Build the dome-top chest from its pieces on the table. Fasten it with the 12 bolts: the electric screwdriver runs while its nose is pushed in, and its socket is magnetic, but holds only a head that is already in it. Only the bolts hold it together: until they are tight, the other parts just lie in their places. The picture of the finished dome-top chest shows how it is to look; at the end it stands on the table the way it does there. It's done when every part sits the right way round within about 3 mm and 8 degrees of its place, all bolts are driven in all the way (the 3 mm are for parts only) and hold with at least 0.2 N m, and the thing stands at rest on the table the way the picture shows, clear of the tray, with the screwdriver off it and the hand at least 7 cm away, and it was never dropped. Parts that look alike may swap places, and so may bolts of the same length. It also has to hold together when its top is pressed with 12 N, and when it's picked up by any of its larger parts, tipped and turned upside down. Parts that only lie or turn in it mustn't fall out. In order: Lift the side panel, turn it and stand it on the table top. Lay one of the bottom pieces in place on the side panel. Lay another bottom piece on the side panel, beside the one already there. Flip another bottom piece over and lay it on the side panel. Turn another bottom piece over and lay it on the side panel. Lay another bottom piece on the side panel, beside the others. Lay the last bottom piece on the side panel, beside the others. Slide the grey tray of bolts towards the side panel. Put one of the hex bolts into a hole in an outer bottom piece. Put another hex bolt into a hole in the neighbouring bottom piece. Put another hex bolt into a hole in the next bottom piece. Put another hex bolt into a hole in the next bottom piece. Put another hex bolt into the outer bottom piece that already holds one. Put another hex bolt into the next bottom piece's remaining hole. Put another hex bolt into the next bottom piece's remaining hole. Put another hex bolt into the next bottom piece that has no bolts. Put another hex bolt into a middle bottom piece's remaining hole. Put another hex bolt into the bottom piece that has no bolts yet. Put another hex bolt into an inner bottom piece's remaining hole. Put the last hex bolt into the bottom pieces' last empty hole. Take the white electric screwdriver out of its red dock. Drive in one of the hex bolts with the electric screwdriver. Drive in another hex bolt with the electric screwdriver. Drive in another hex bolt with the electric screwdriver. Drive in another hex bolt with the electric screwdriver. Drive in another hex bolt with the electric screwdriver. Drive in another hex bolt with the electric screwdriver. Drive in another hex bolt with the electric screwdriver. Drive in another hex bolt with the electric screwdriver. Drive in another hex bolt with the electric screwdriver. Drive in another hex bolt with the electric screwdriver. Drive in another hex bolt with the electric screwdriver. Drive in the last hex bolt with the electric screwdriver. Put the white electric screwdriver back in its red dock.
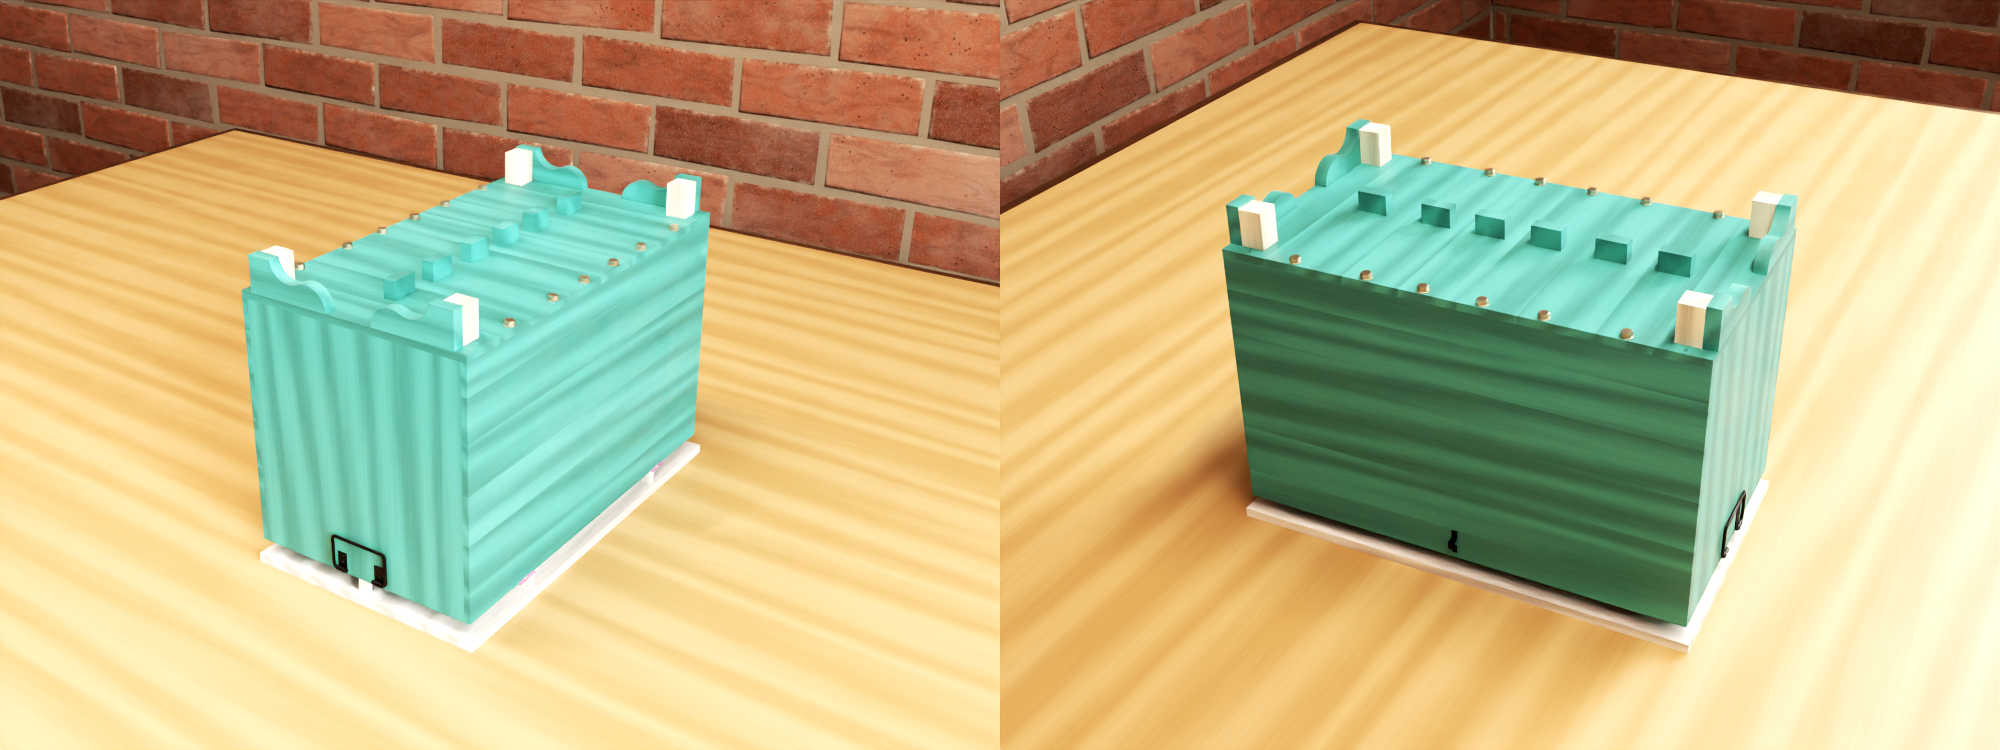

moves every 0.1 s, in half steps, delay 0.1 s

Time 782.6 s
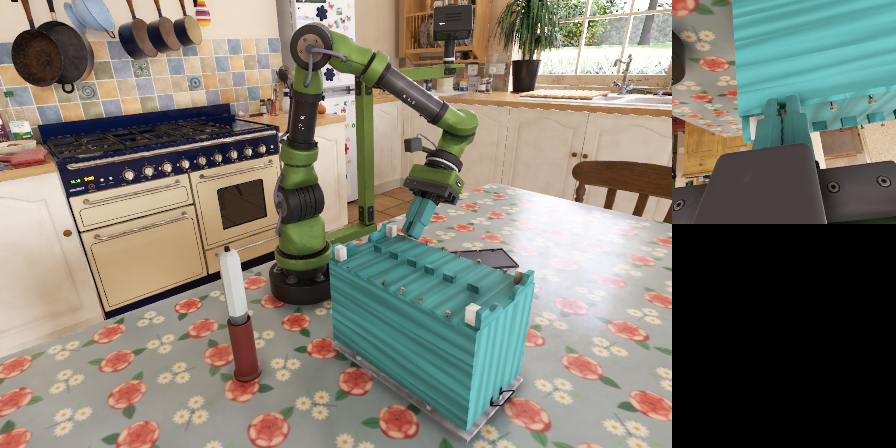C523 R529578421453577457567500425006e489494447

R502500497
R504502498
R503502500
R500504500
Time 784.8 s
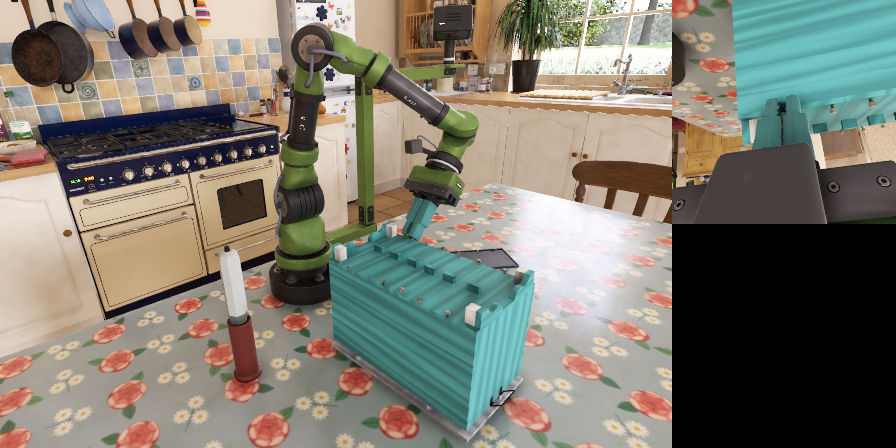C523 R530579421453577458566500425006e490494446

hold
hold
hold
hold
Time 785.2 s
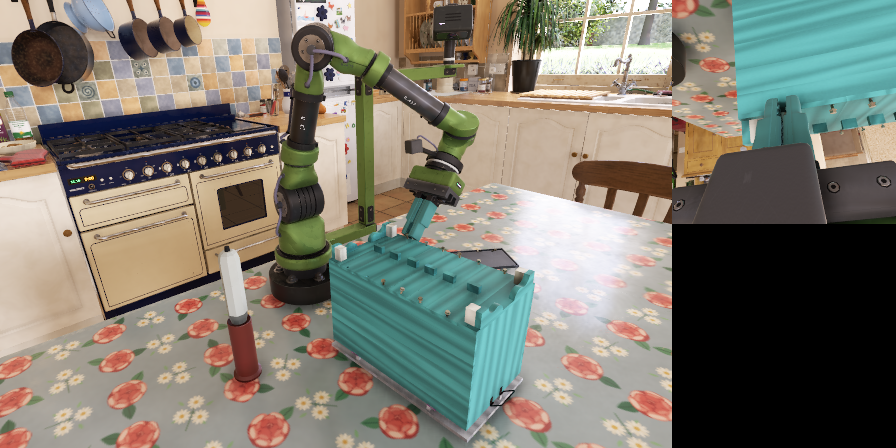C523 R530579421453577458566500425006e490494446

hold
hold
hold
hold
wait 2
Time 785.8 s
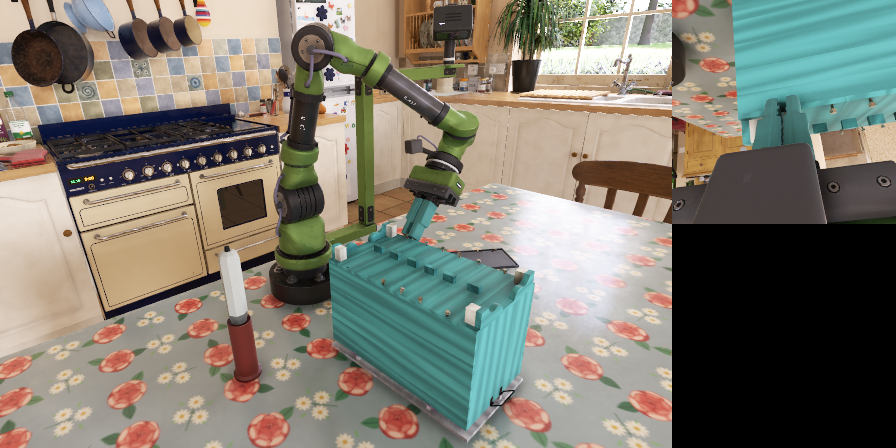C523 R530579421453577458566500425006e490494446

hold
hold
hold
hold
hold
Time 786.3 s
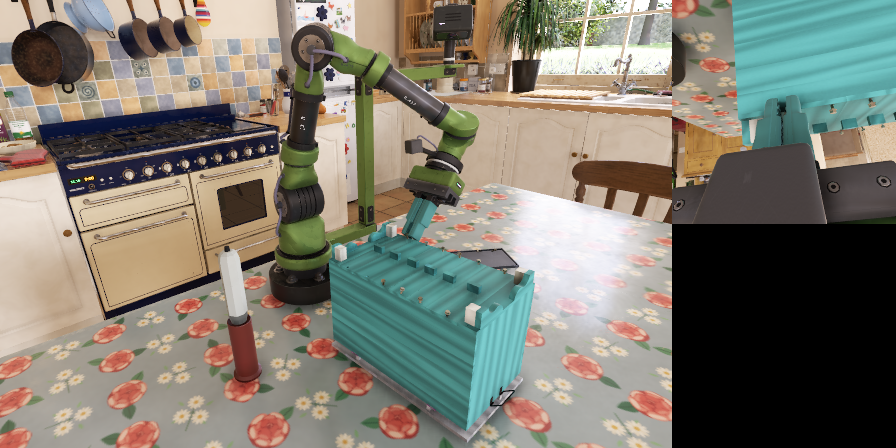C523 R530579421453577458566500425006e490494446

hold
hold
hold
hold
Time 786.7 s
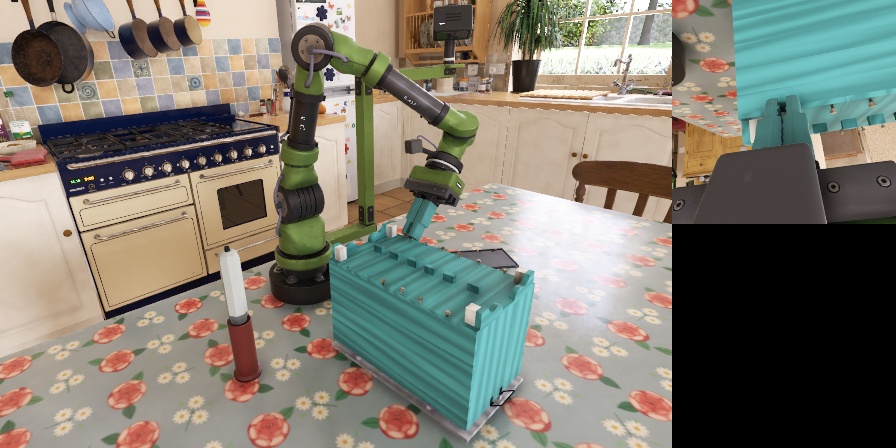C523 R530579421453577458566500425006e490494446

hold
hold
hold
hold
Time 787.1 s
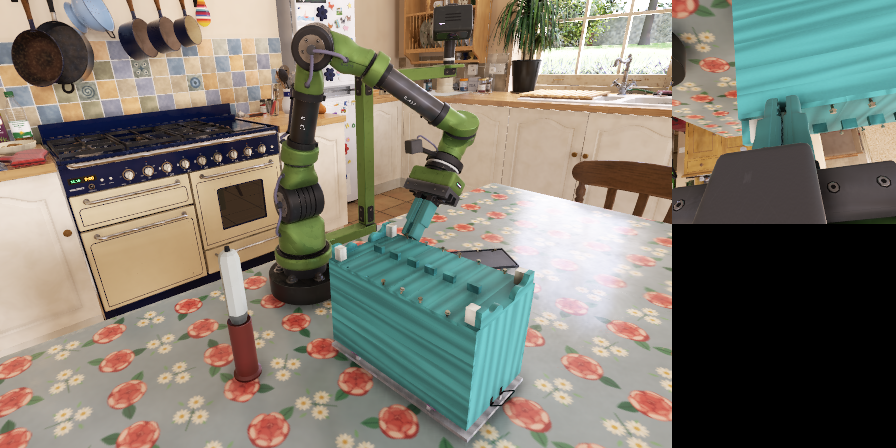C523 R530579421453577458566500425006e490494446

hold
hold
hold
hold
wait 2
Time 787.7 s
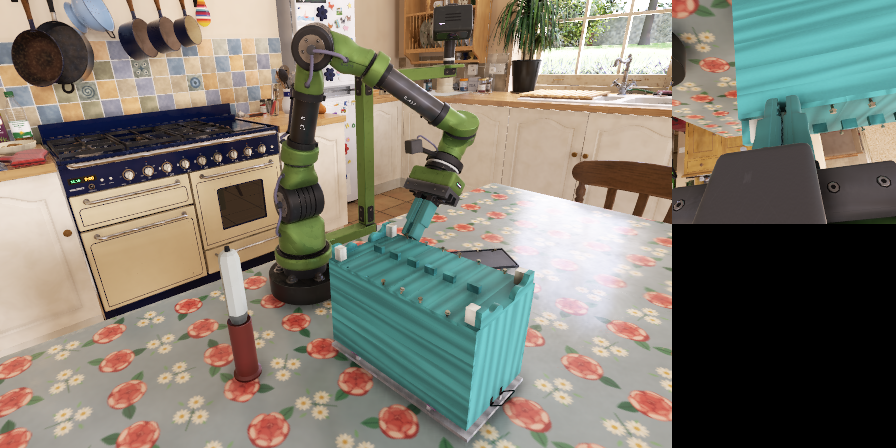C523 R530579421453577458566500425006e490494446

hold
hold
hold
hold
